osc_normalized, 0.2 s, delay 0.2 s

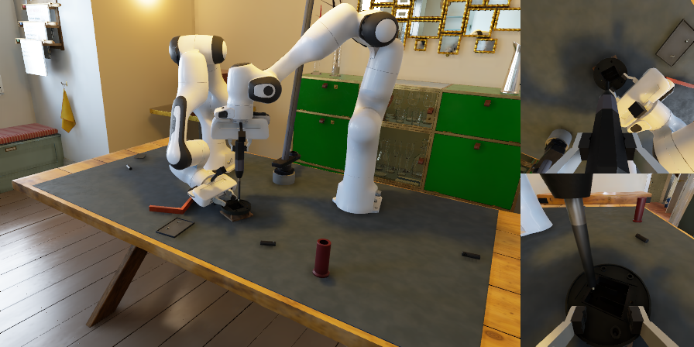R 392 -13 48, -1 94 -33, 100 1 -1, 45. L 374 24 253, 0 -1 -100, 64 -77 1, 32. Camera 1394 772 633, -79 -51 -35, -55 83 3

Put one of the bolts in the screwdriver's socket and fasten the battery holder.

[0.000, 0.000, 0.000, 0.000, 0.000, 0.000, -0.11, 0.005, 0.000, -0.061, 0.000, 0.000, 0.000, 0.99]
